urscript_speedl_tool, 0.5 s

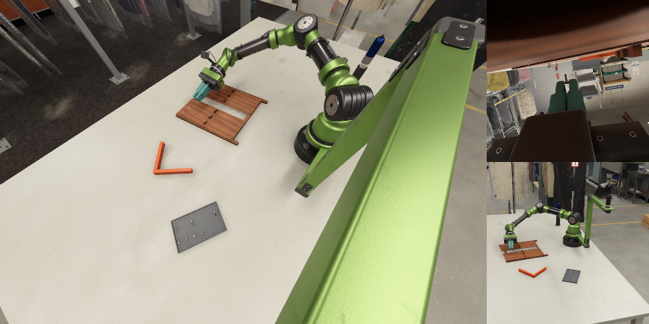R -193 472 568, -60 34 -73, 77 -1 -64, 6. Camera 528, 0 88 48, 100 0 0

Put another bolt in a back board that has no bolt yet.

speedl(in_tool([0.010, -0.001, 0.002, 0.00, -0.01, 0.00]), a=5)
rq_move(255)
